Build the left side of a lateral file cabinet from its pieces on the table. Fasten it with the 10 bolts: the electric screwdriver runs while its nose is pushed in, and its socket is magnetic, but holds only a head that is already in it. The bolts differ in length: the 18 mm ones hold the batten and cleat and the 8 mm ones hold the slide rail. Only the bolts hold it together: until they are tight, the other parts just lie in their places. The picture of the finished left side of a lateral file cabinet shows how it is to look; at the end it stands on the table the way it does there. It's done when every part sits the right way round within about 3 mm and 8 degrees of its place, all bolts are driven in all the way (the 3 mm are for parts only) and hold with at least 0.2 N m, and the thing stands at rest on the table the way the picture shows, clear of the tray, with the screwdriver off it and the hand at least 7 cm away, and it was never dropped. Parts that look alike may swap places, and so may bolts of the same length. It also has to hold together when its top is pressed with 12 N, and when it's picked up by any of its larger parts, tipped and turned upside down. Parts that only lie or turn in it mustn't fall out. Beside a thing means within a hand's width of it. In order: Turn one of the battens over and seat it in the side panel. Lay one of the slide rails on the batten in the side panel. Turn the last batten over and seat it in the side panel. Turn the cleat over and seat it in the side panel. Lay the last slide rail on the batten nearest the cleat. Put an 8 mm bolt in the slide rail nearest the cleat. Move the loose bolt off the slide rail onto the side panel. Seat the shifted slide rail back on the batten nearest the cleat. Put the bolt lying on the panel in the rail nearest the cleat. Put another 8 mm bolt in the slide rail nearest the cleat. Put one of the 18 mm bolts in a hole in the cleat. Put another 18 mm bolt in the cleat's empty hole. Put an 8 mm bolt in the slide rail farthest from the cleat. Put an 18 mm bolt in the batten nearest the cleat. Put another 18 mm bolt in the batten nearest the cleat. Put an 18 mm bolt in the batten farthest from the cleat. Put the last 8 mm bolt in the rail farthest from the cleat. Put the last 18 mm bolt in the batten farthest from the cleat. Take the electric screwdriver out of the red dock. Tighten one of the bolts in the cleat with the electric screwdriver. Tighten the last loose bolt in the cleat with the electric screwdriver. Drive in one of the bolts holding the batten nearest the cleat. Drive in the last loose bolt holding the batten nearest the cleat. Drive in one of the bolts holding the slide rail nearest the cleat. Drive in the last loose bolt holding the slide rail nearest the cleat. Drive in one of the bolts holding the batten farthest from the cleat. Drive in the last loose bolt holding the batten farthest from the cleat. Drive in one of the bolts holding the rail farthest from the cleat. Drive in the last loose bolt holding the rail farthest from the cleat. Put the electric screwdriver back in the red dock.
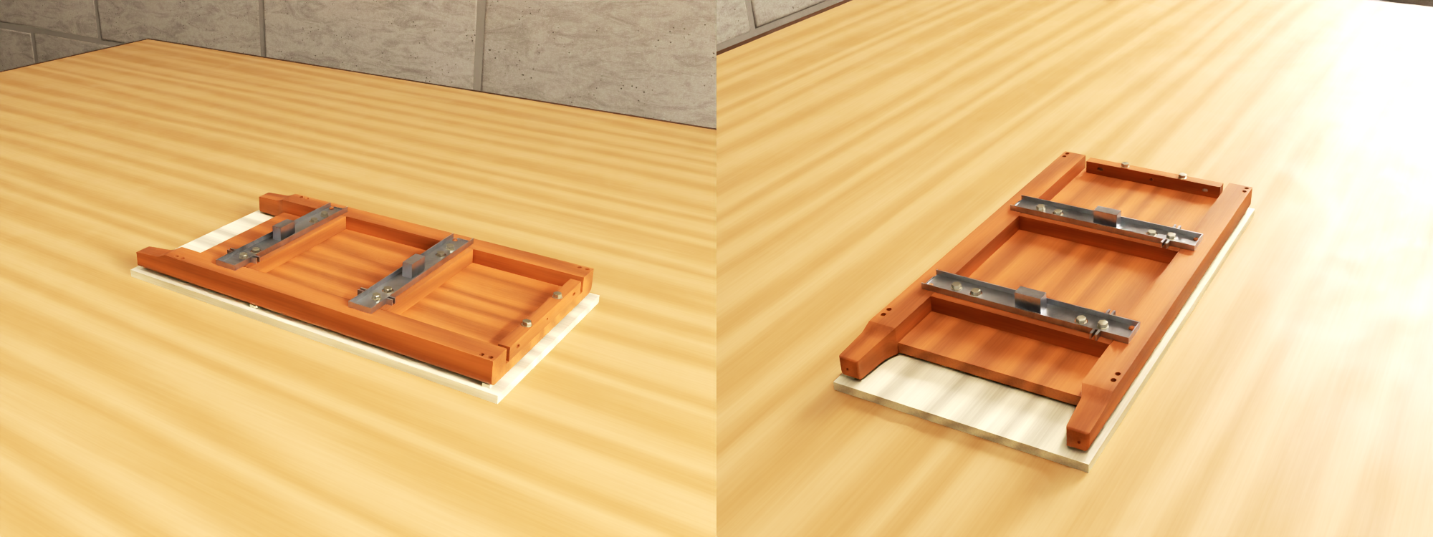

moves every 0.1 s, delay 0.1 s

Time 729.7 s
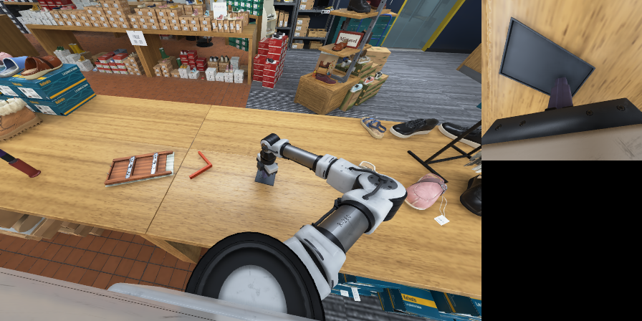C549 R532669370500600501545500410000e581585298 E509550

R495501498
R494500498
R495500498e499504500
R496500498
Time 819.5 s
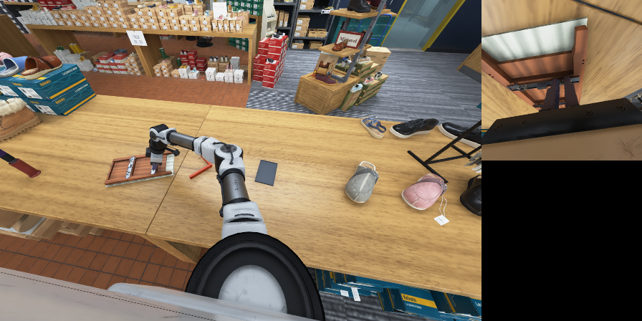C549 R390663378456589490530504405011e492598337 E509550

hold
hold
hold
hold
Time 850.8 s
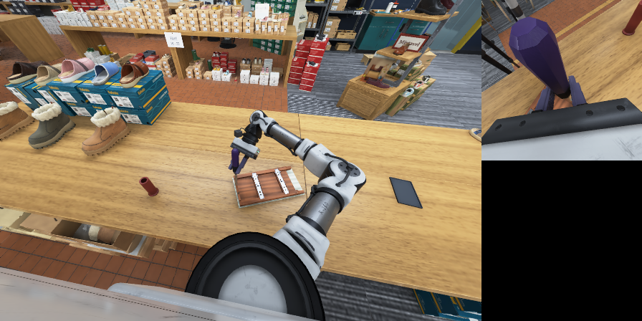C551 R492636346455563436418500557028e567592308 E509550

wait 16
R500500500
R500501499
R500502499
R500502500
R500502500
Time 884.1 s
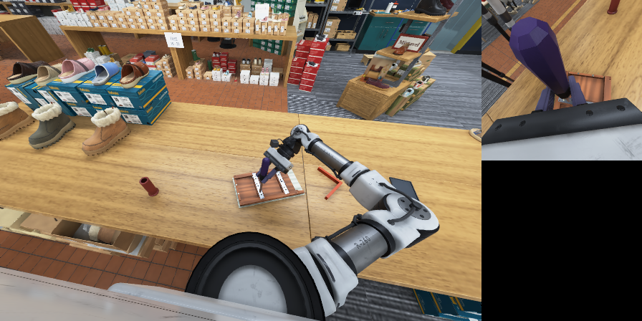C551 R519638338436562455442500582027e586588281 E509550

hold
hold
R501502500
hold
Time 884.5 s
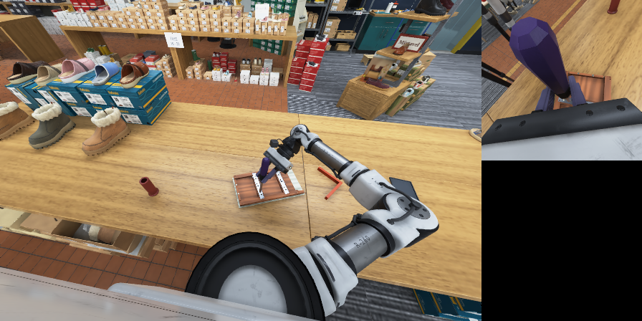C551 R519638338436562455442500582027e586588281 E509550

R501503500
hold
R500504501
hold
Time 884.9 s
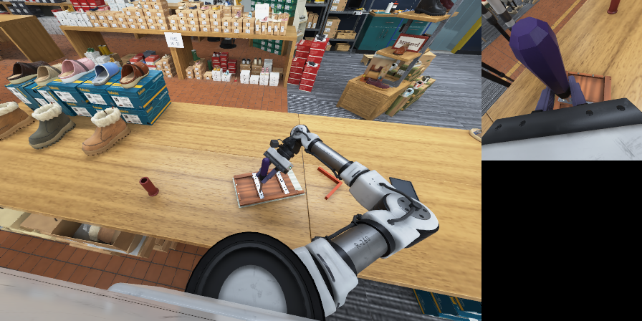C551 R519638338436562455442500582027e586588281 E509550

hold
hold
R500503500
hold
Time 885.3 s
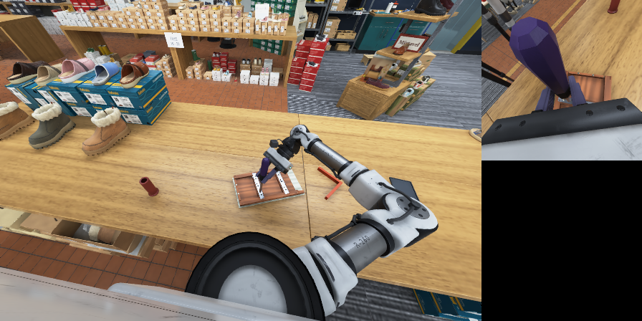C551 R519638338436562454442500582027e586588281 E509550

hold
hold
R501503500
hold
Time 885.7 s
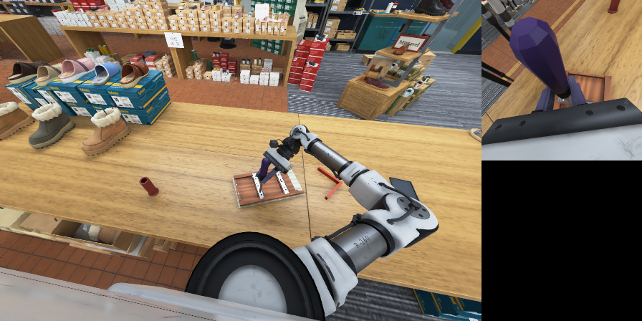C551 R519638338436562455442500582027e586588281 E509550

R501504500
hold
hold
hold
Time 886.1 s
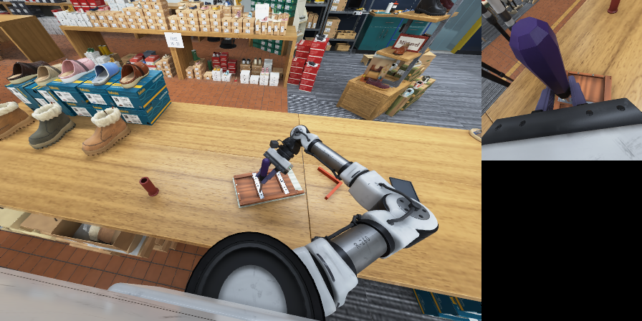C551 R519639338436562455442500582027e586588281 E509550

hold
R501503500
hold
hold
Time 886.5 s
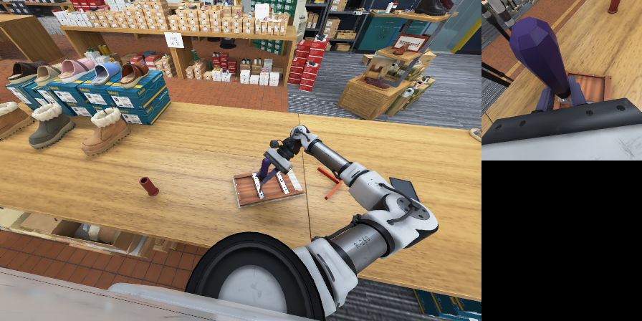C551 R519639338436562455442500582027e586588281 E509550

R500504500
hold
hold
hold
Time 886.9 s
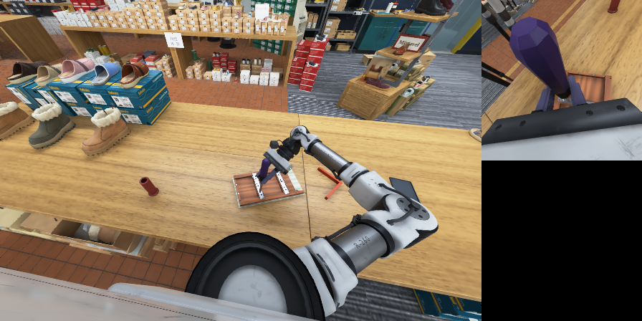C551 R519639338436562455442500582027e586588281 E509550

R501503501
hold
R500503501
hold
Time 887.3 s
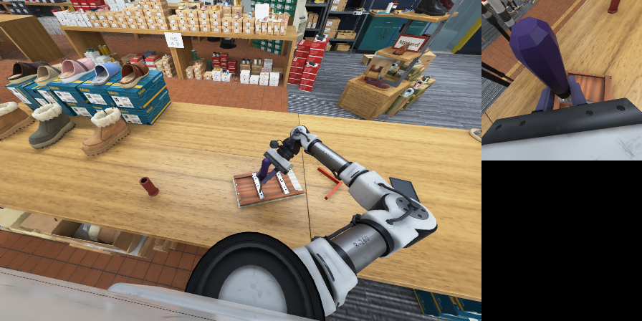C551 R519639338436562455442500582027e586589281 E509550

hold
R500503500
hold
R500504500
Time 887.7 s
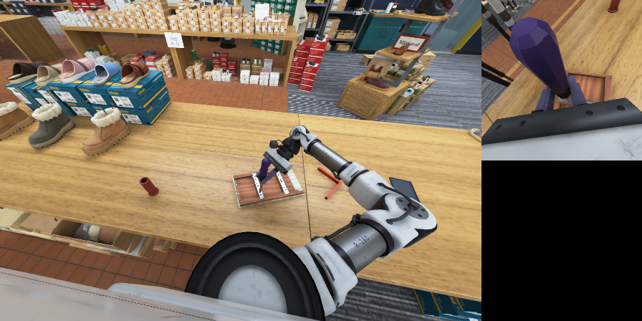C551 R519639338436562455442500582027e586588281 E509550

hold
R501503500
R501503501
hold
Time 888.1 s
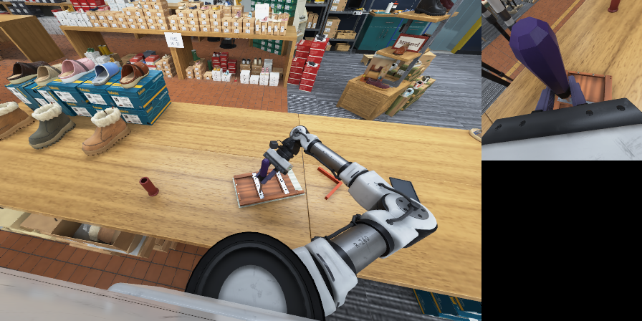C551 R519639338436562455442500582027e586589281 E509550

hold
R501503500
hold
hold
